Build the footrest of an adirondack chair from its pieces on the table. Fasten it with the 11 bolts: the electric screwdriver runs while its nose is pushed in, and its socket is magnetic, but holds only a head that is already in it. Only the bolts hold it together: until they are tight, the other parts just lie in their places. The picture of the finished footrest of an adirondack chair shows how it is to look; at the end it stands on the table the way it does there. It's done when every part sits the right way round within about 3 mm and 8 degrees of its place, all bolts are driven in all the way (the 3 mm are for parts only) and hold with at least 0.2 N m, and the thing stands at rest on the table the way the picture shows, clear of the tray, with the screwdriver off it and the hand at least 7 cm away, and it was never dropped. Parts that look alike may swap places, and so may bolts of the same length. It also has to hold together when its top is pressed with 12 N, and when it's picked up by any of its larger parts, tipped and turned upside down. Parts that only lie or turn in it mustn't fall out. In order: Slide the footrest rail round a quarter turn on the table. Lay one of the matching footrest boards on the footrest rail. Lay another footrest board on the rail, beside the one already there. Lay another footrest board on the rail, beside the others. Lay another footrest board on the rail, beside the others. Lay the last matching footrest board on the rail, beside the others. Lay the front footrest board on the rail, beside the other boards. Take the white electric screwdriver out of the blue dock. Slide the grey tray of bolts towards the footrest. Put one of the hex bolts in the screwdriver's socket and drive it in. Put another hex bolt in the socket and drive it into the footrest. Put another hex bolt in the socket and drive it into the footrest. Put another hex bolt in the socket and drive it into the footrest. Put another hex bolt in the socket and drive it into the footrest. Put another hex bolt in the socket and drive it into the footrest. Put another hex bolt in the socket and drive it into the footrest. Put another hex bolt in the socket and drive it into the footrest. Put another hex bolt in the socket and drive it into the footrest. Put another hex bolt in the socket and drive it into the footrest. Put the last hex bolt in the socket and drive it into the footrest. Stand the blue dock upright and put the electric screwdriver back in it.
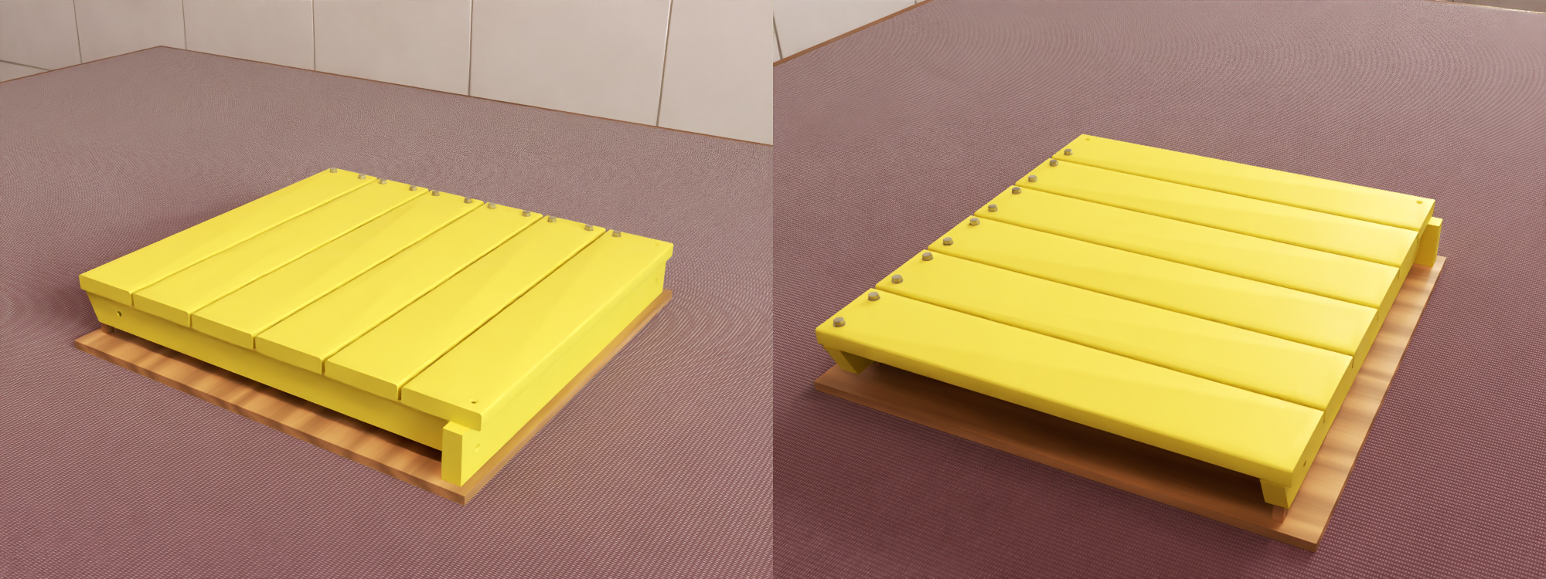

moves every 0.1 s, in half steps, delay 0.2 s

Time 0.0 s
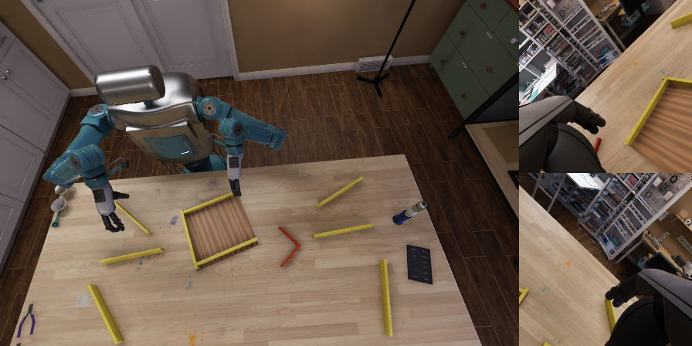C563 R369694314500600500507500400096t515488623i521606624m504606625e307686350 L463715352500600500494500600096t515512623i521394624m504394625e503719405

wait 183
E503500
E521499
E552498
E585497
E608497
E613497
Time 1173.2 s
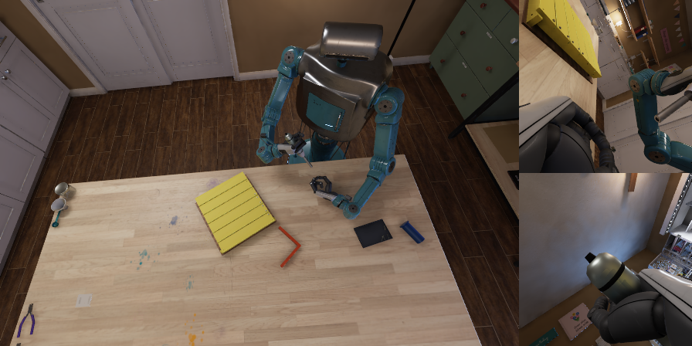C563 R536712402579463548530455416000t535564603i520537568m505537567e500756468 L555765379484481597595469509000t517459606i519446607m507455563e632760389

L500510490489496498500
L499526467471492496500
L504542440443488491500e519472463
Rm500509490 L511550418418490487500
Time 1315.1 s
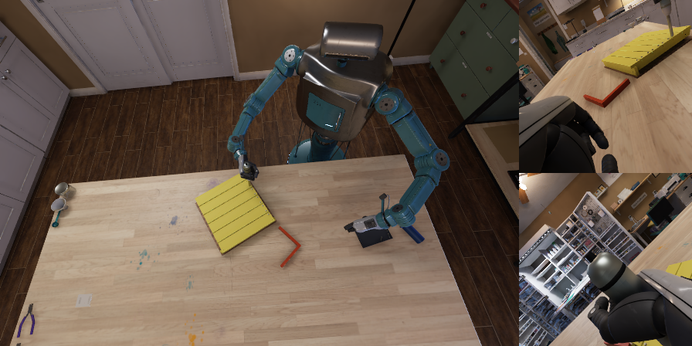C563 R486740367589504455455504411000t535564603i520538568m506537567e478746479 L590768316482597517592511537003t517466607i518440608m507457574e666722371

R498512500 L601504465483514489500
L595508468486514491500
L582516473488512492500
L563522477490508492500
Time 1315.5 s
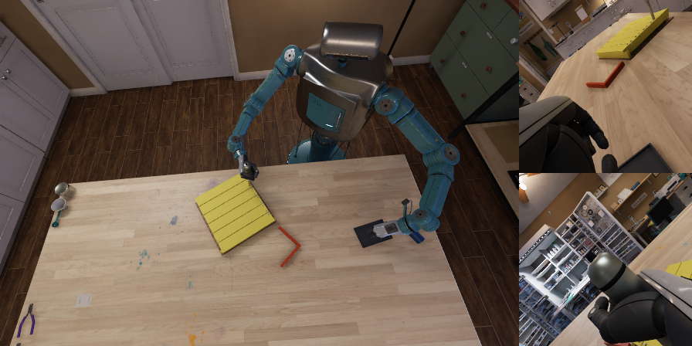C563 R486740367589504455455504411000t535564603i520538568m506537567e478746478 L611769309490599506596508526003t517466607i518440608m507457574e670717373

L545524482491506494500
R500512502 L528522488493504495500
L513520493
L504516497
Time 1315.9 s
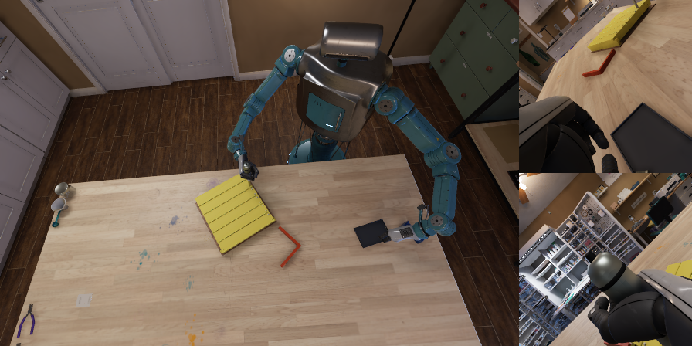C563 R486740367589504455455504411000t535564603i520538568m506537567e478746479 L624773304494600499598506520003t517466607i518440608m507457574e670718373

hold
Ri501507490
Rm499510491
hold
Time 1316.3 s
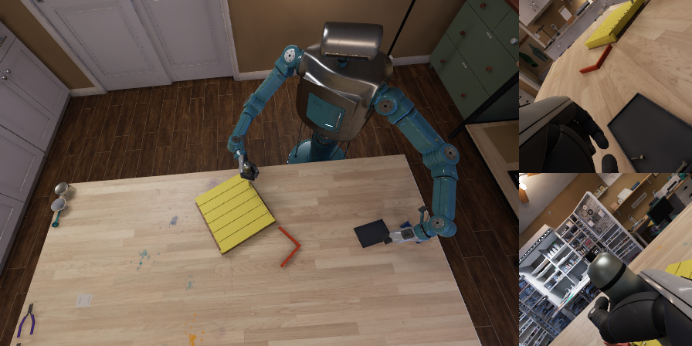C563 R486740367589504455455504411000t535564603i520538568m506537567e478746479 L625776304495600499598505520003t517466607i518440608m507457574e669719373

R500512500
Rm500509490
hold
hold
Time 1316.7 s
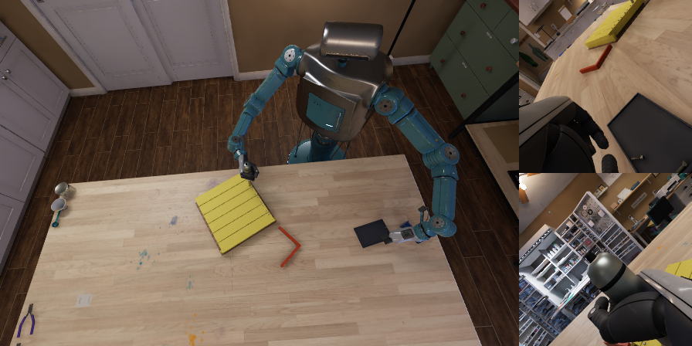C563 R487740367589504455455504411000t535564603i520538568m505538567e478746479 L625776304495600499598505520003t517466607i518440608m507457574e669719373

hold
hold
R498512500
hold
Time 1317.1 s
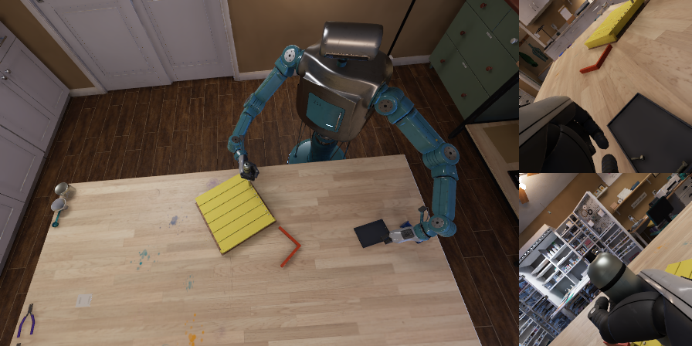C563 R486740367589504455454504411000t535564603i520538568m505537567e478746479 L625776304495600499598505520003t517466607i518440608m507457574e669719373

hold
hold
hold
R500512500
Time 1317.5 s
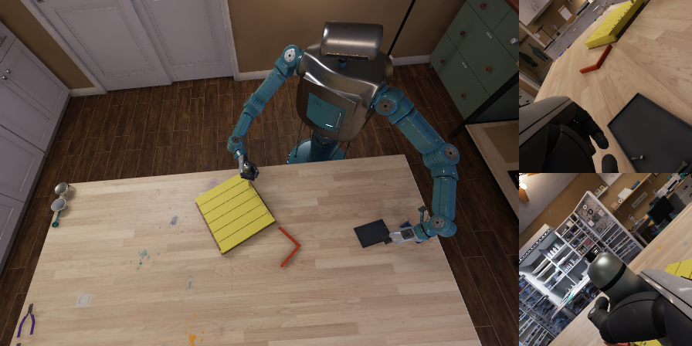C563 R486740367589504455455504411000t535564603i520538568m505537567e478746479 L625776304495600499598505520003t517466607i518440608m507457574e669719373

hold
hold
hold
Ri501508490m501510490
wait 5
Rm499509490
hold
hold
hold
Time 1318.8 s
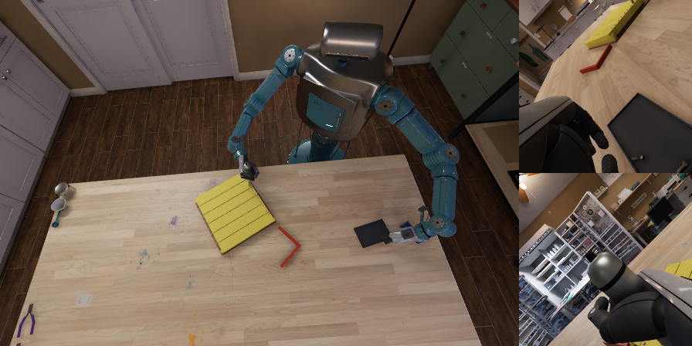C563 R486740367589504455454504411000t535564603i520538568m505537567e478746479 L625776304495600499598505520003t517466607i518440608m507457574e669719373

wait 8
Rm500510490
hold
hold
Ri501508491
hold
hold
hold
hold
hold
Ri501508490
Rm501509490
hold
hold
hold
hold
Rm500509490
hold
hold
Rm499509490
hold
hold
hold
hold
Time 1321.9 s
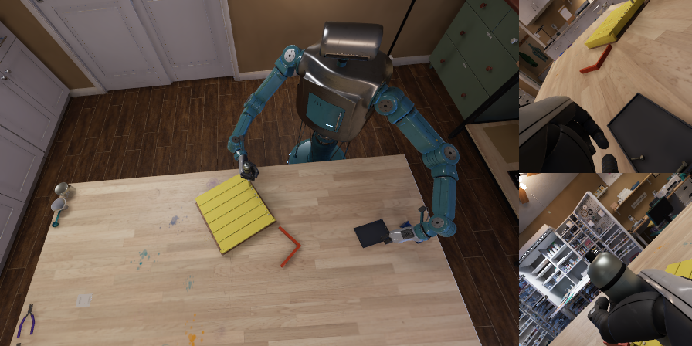C563 R486740367589504455454504411000t535564603i520538568m506537567e478746479 L625776304495600499598505520003t517466607i518440608m507457574e669719373

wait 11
Rm500509490
hold
hold
hold
hold
hold
hold
hold
hold
Rm501509490
hold
hold
Ri500507489
hold
Rm500509490
hold
hold
Rm499509490
Ri501508490
L498502498
L498506498500502500500
L496512501500506500500
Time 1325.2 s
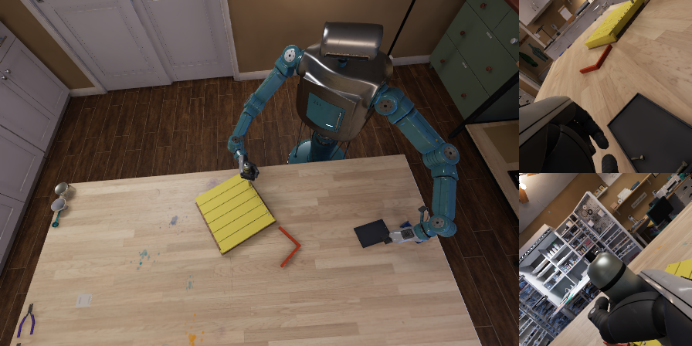C563 R487740367589504455454504411000t535564603i520538568m505537567e478746479 L625776303495600499598505520003t517466607i518440608m507457574e669719373

L492522502500510500500
L490534502500512500500
L491540504500512500500
L491542506500512500500
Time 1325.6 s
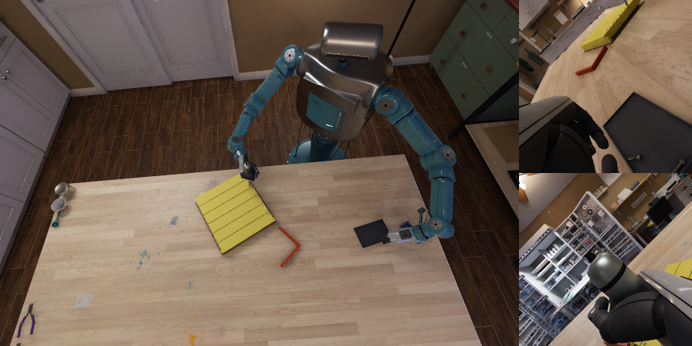C563 R486740367589504455454504411000t535564603i520538568m505537567e478746479 L624780304495600499599505514003t517466607i518440608m507457574e666723372

Ri502508490 L492536502500508500500
Rm500509490 L496528501
L498518500
L498510500
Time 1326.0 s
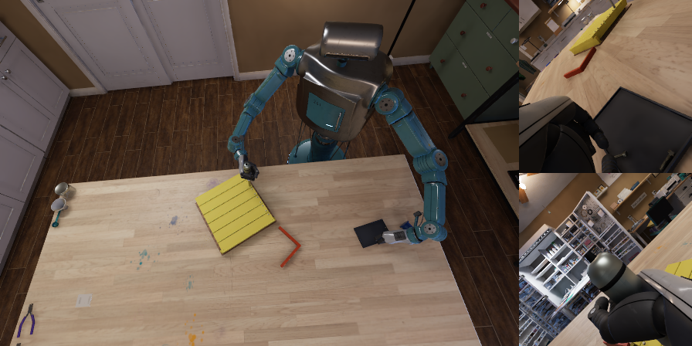C563 R486740367589504455454504411000t535564603i520538568m505537567e478746479 L623787305494600499600506508003t517466607i518440608m507457574e662727371

L498506498
hold
Ri501508490
hold
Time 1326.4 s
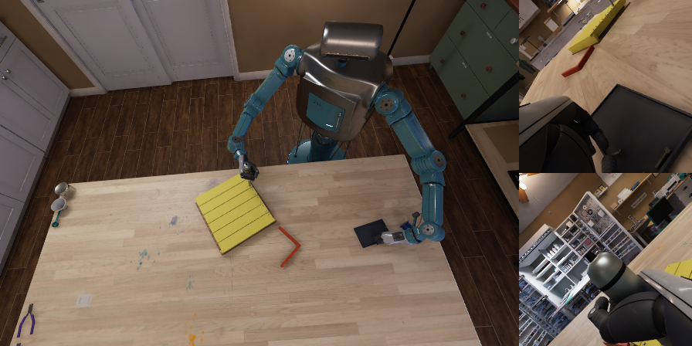C563 R486740367589504455454504411000t535564603i520538568m506537567e478746479 L622789305494600499600506508003t517466607i518440608m507457574e661727371

Rm501509490
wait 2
L500500500
hold
Rm500509490 L500504500
Ri500508490 L500508500
Rm499509490 L498510500500502500500
L498510500
L498514502
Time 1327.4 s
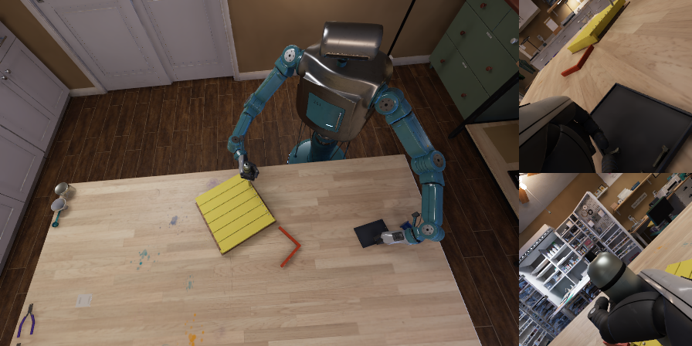C563 R486740367589504455454504411000t535564603i520538568m506537567e478746479 L623790305494600499600506508002t517466606i518440608m507457574e661728371

L498518502
Ri501508490 L498500498
L498500498
Lt501501501
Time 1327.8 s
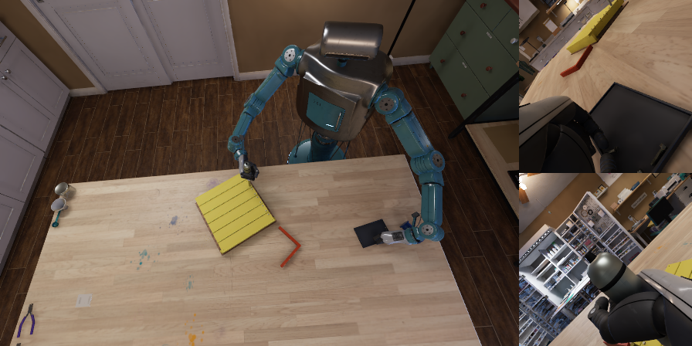C563 R486740368589504455454504411000t534564603i520538568m505537567e478746479 L623790305495600499600505507002t517466606i518440608m507457574e661728371

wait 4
Ri502508490
Lt501501501
hold
Lt501500500i500502499
L498504500t500497499i500504498m500500499
L498506500t501495498i501505497m500500497
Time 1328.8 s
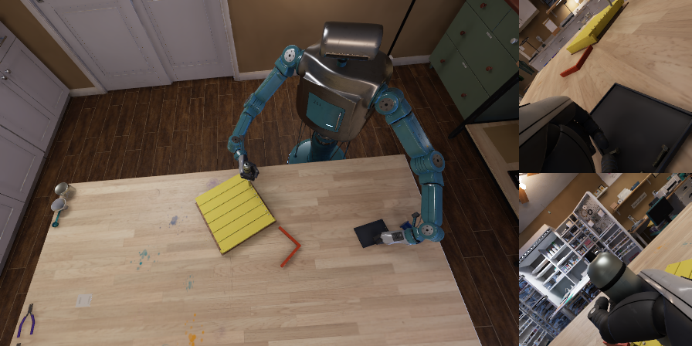C563 R486740367589504455454504411000t535564603i520538568m505537567e478746479 L622790305494600499600506507002t518466606i518440608m507457574e661728371

L498506500i501504498
Rm501509490 L500506500t500498500i500502500m500500497
Ri501508490 L500504498t500499500i500501500m500500497
L500504498t500498500i500501500m500500497
